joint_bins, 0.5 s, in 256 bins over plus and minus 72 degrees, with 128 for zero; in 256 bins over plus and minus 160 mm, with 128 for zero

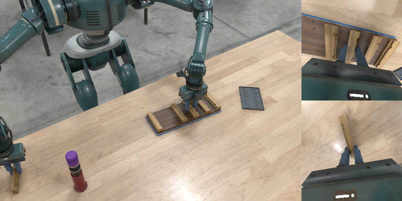R joints 45 68 -51 67 -103 80 12, 442 -559 20, 0 0 -100, -31 -95 0, 15. L joints 89 27 -113 74 -84 69 -141, 536 167 32, -3 1 -100, 12 99 0, 27. Torso joints 352. Base. Camera 1199 -473 949, -60 39 -70, 54 84 1

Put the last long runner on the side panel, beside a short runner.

128 128 128 128 128 128 128 0 128 128 128 129 128 128 128 92 128 128 128 128
